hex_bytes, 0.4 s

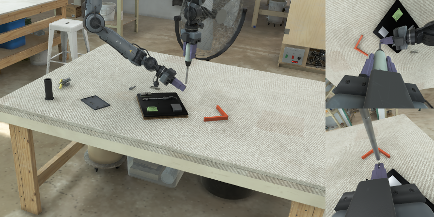R 149 766 1770, 83 46 -32, -35 0 -93, 2. L 164 583 1763, 0 100 1, -66 0 75, 35. Base. Camera 1663, 3 45 89, 100 -6 0

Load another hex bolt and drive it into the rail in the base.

8828027BE7027F188EFF5800800800800800800FED800800800
